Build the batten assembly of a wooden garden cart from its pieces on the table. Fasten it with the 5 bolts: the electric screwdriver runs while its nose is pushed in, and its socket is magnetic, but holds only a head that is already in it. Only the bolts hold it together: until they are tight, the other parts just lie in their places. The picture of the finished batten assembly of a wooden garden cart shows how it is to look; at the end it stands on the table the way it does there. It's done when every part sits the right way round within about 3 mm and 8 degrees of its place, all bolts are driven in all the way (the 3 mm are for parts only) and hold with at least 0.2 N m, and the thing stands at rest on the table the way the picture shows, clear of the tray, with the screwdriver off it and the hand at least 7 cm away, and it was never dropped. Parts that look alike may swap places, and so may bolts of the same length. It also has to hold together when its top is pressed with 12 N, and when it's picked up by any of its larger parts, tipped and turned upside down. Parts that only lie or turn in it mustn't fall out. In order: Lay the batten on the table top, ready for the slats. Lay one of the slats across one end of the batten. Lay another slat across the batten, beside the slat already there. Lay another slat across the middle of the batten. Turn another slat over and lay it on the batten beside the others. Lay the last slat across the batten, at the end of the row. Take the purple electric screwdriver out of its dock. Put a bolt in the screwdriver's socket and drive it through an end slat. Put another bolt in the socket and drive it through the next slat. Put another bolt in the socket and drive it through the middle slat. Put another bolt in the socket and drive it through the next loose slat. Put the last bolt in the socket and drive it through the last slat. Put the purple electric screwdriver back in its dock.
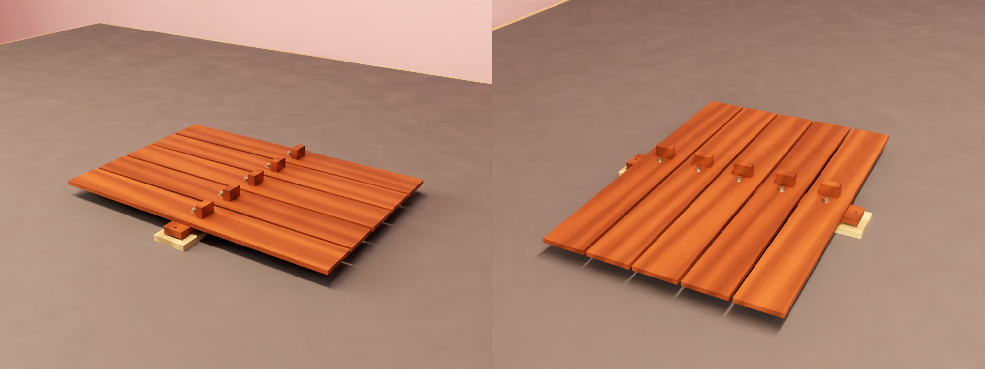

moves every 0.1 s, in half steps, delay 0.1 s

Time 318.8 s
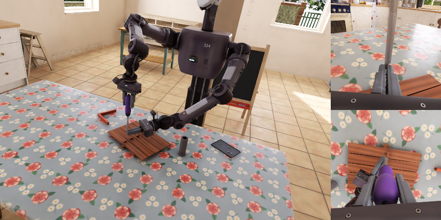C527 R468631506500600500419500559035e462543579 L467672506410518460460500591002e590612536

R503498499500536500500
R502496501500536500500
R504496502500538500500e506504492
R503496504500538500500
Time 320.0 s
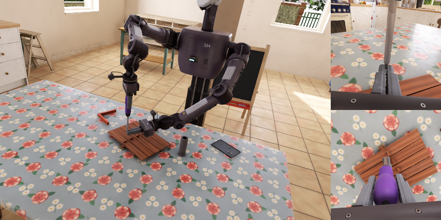C527 R468632506500600500458500591035e462544579 L467672506410519460460500591002e590612536

R503500504500476500500
hold
hold
hold
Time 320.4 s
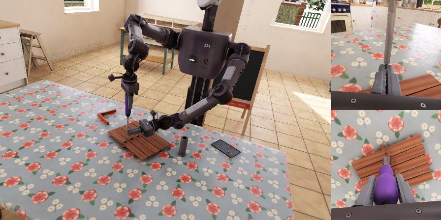C527 R468631506500600500452500588035e462544579 L467672506410519460460500592002e590612536

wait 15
R503500504500498500500
R503498504500488500500
R503496504502478501500
R504496502502470501500e516492490
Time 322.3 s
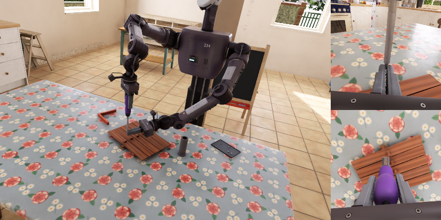C527 R467631506500600500446500584035e462543579 L467672506410519460460500592002e590612536

R504496502500464500500
R504496502502464501500
R504498502502464501500
R503498504500464500500
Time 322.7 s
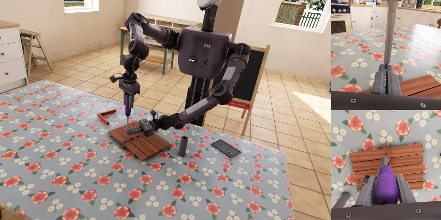C527 R468631506500600500423500564035e464541579 L467671506410518460460500592002e590612536

R503496504500462500500
R503496504500462500500
R504498502500464500500
R504498502500464500500
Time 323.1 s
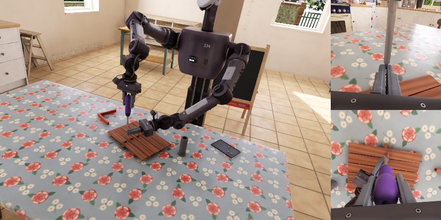C527 R467631506500600500410500543035e464539579 L467671506410518460460500592002e590612536

R504496502500464500500e504506493
R503494504500464500500
R503496504500464500500
R503496504500462500500
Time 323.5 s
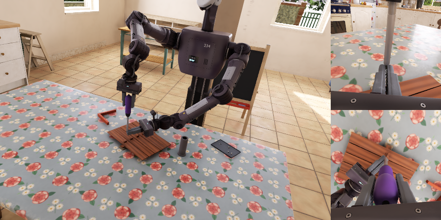C527 R467632507500600500401500512035e464539580 L467671506410518460460500591001e590612536

R504494502500462500500e505508491
R504494502500464500500
R504496502500464500500
R504496502500462500500
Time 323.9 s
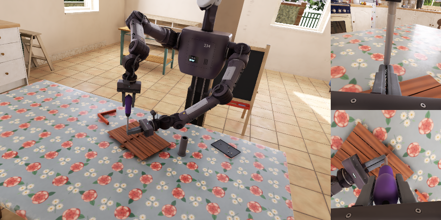C527 R467632506500600500401500487035e464539580 L467671506410518460460500591002e590612536

R503496504500466500500e502510492
R503496504500488500500
R503498504500512500500
R504498502500528500500
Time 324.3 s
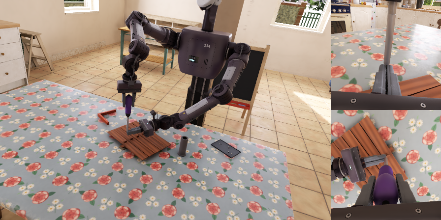C527 R467632507500600500404500473035e464540580 L467672506410518460460500591001e590612536

R504498502500532500500
R504498502500520500500
hold
hold
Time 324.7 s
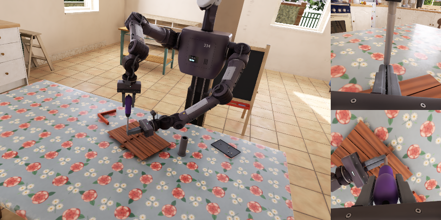C527 R467632506500600500401500488035e463541579 L467672506410519460460500591002e590612536

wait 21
L502498501500500500515
L502498501500500500511
L504496502
hold
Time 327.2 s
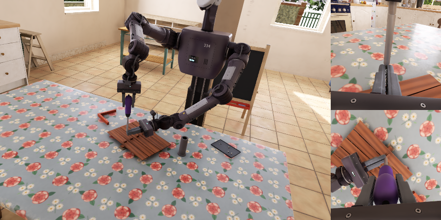C527 R467632506500600500401500488035e463541579 L467672506410519460460500591003e590612536

hold
hold
L505498503
L511498505
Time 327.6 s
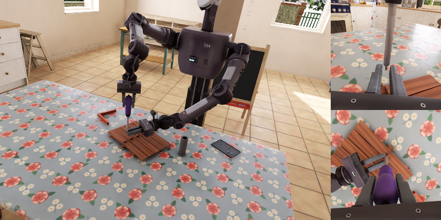C527 R467632506500600500401500488035e463541579 L468671506410519460460500592013e590612536

L518496509
L527496514503504495500
L533500519505510487496
R504502502 L533508523507518477500
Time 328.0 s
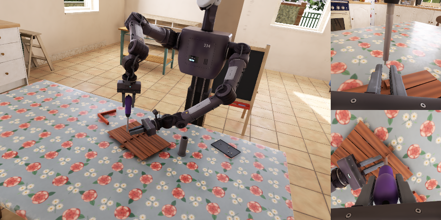C527 R468632506500600500401500488035e463541579 L473672509410526466465501594013e596609531

R503510504 L528518528510524467494
R503522504 L521526529512530459500
R501532503 L517530529512530454487
R499534502 L512528524507526459500
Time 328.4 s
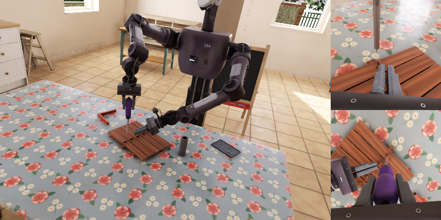C527 R467637507500600500401500488035e463544579 L477677515416552485483501599000e598597523

R501530503 L511524519505520469500
R503518504 L508518511503512481500
R504508504 L507510504
R505502503 L505502503501502498500
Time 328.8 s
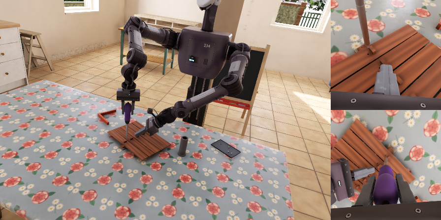C527 R467643507500600500401500488035e462547578 L478682517424564495493500600000e595593523

hold
hold
hold
hold
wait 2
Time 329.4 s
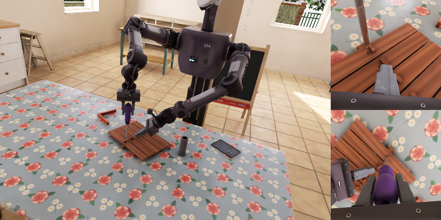C527 R467643507500600500401500488035e462547578 L478682517424565495493500600000e594593523

hold
hold
hold
hold
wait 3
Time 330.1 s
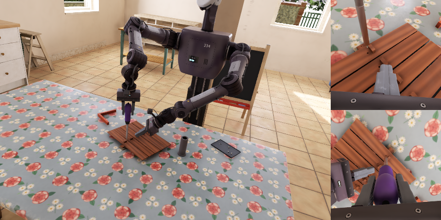C527 R467643507500600500401500488035e462547578 L478682517424565495493500600000e594593523

hold
hold
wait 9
R502506501 L502502501
R500518500 L502506501
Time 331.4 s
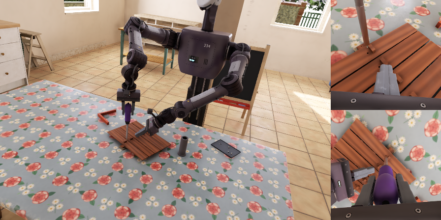C527 R467643507500600500401500488035e462547578 L478682517424565495493500600000e594593523

R500522500 L504512502
R502520501 L504516502
R504512502 L504514502
R505504503 L504508502
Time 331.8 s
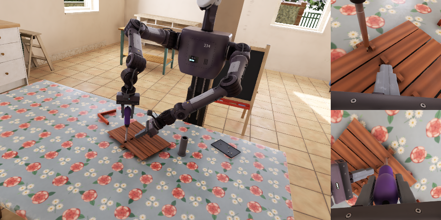C527 R467649506500600500401500488035e462550576 L478685517424565495493500600000e593596524

R505500503e504518493 L504504500
R504502502 L504504502e491502504
Re505514491
hold
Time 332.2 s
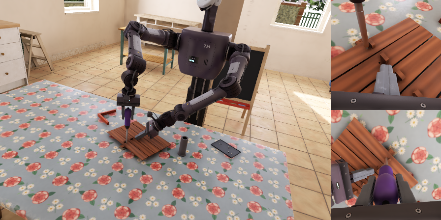C527 R467650506500600500401500488035e462552576 L478686517424564495493500600000e593596524

hold
hold
hold
hold
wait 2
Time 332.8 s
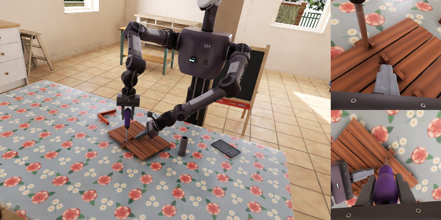C527 R467650506500600500401500488035e462553576 L478686517424564495493500600000e593596524

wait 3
R503502504
R503506504
R504506502
R502506501
R502508501
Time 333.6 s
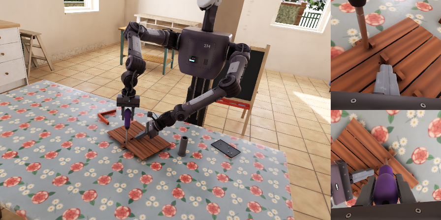C527 R467651506500600500401500488035e462553576 L479686517424564495493500600000e593596524

R501508503
hold
hold
R503506504
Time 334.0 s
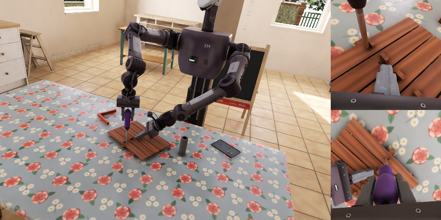C527 R467651506500600500401500488035e462554576 L479686517424564495493500600000e593596524

hold
hold
hold
hold
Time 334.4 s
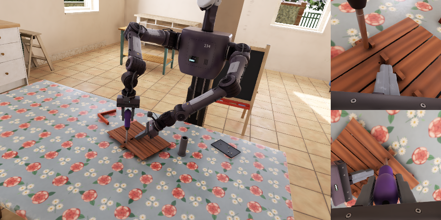C527 R467651506500600500401500488035e462554576 L479686517424564495493500600000e593596524

R503506504
hold
R503508504
hold
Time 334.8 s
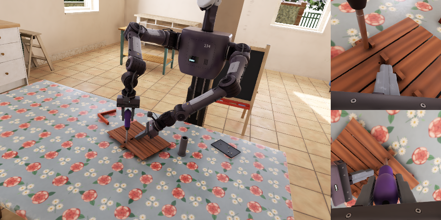C527 R467651506500600500401500488035e462554576 L479686517424564495493500600000e593596524

hold
hold
hold
hold
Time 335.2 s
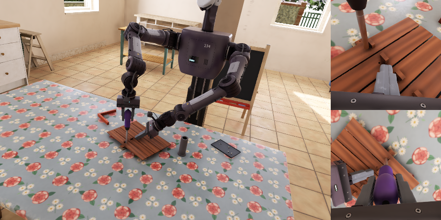C527 R467652506500600500401500488035e462554576 L479686517424564495493500600000e593596524

hold
hold
R501506503
hold
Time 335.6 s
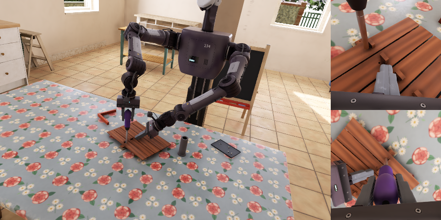C527 R467652506500600500401500488035e462554576 L479686517424564495493500600000e593596524

R503508504
hold
hold
hold
